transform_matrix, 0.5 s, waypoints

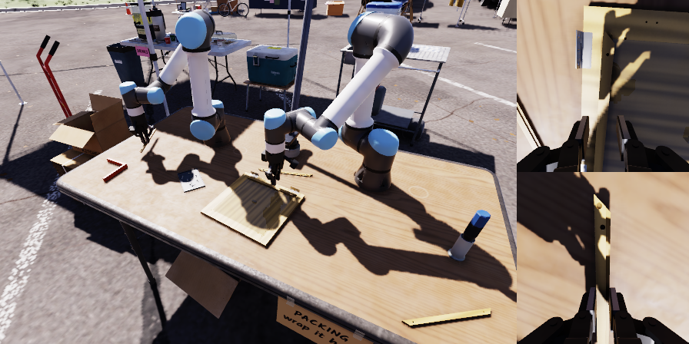R 300 -708 63, -1 1 -100, 47 -88 -1, 13. L 315 63 76, -5 0 -100, 100 -3 -5, 30. Camera 1122 430 773, -70 -39 -60, -47 88 -3
right matrix: 0.884 0.466 -0.011 0.300 0.467 -0.884 0.009 -0.708 -0.005 -0.013 -1.000 0.063; gripper: 0.013
left matrix: 0.031 0.998 -0.051 0.315 1.000 -0.031 0.001 0.063 -0.001 -0.051 -0.999 0.076; gripper: 0.030

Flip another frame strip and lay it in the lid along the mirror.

right matrix: 0.923 0.359 -0.138 0.328 0.384 -0.864 0.325 -0.631 -0.003 -0.353 -0.936 0.119; gripper: 0.007
left matrix: -0.395 0.848 -0.352 0.330 0.919 0.363 -0.156 0.019 -0.005 -0.385 -0.923 0.129
